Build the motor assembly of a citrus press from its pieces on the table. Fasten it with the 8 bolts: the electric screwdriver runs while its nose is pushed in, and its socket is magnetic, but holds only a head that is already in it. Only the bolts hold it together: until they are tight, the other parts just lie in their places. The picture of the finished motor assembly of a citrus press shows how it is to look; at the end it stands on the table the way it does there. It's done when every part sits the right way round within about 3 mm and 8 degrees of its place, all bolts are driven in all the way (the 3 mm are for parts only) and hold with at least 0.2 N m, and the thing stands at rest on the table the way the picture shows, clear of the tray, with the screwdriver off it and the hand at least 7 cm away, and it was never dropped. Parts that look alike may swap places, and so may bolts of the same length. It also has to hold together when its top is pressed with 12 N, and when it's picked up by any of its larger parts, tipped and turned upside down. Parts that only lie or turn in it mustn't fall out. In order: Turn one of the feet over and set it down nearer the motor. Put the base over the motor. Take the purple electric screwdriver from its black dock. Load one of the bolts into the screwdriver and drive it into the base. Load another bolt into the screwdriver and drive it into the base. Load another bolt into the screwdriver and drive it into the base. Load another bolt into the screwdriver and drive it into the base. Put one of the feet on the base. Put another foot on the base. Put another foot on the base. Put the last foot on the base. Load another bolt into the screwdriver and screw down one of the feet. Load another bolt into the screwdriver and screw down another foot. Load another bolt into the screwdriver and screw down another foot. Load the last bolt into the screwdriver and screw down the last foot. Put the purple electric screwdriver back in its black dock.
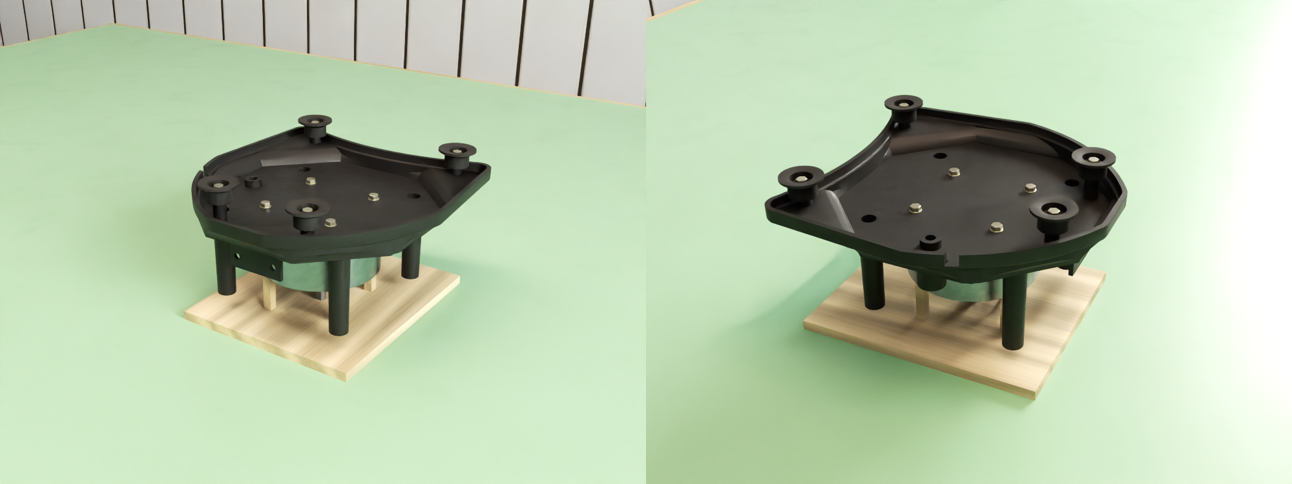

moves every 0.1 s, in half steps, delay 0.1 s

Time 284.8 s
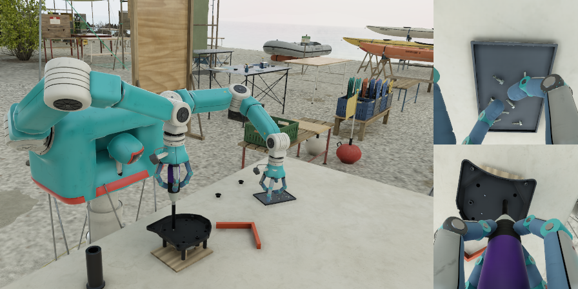C519 R473613493500600500473500596028t500478620i521500619m500519619r479500620e421536448 L562661587499600500405499531011t500512611i596500608m500488611r404500609e525577641

Ri466505475m499465472r535505474
Ri466505475m499465472r535505474
Ri466505475m499465472r535505474
Ri466505475m499465472r535505474
Ri466505475m499465472r535505474
Ri466505475m499465472r535505474
Ri466505475m499465472r535505474
Ri466505475m499465472r535505474
Ri466505475m499465472r535505474
Ri466505475m499465472r535505474
Ri466505475m499465472r535505474
Ri466505475m499465472r535505474
Ri466505475m499465472r535505474
Ri466505475m499465472r535505474
Ri466505475m499465472r535505474
Ri466505475m499465472r535505474
Ri466505475m499465472r535505474
Ri466505475m499465472r535505474
Ri466505475m499465472r535505474
Ri466505475m499465472r535505474
Ri466505475m499465472r535505474
Ri466505475m499465472r535505474
R498496501i466505475m499465472r535505474
R500500500i466505475m499465472r535505474
R500504500i466505475m499465472r535504474
R500504500i466505475m499465472r535504474
